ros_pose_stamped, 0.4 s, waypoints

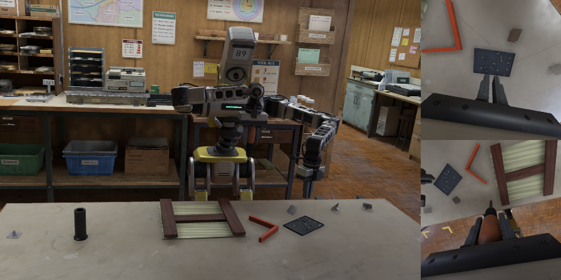R 394 12 1076, -1 0 -100, 0 -100 0, 35. L 530 224 900, 0 -1 -100, -43 90 0, 8. Base. Camera 1879 -429 1515, -94 18 -28, 16 98 6
right_pose: {position: {x: 0.3937, y: 0.0122, z: 1.0760}, orientation: {x: 1.000, y: -0.001, z: -0.003, w: 0.002}}
right_gripper: {position: 0.0346}
left_pose: {position: {x: 0.5296, y: 0.2236, z: 0.8999}, orientation: {x: 0.220, y: -0.976, z: 0.002, w: 0.002}}
left_gripper: {position: 0.0084}
base: {forward: 0.0000, left: 0.0000, turn_left: 0.000}

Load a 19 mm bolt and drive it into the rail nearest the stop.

right_pose: {position: {x: 0.3935, y: 0.0123, z: 1.0769}, orientation: {x: 1.000, y: 0.001, z: -0.003, w: 0.002}}
right_gripper: {position: 0.0246}
left_pose: {position: {x: 0.5278, y: 0.2124, z: 0.8550}, orientation: {x: 0.554, y: -0.832, z: 0.001, w: 0.001}}
left_gripper: {position: 0.0092}
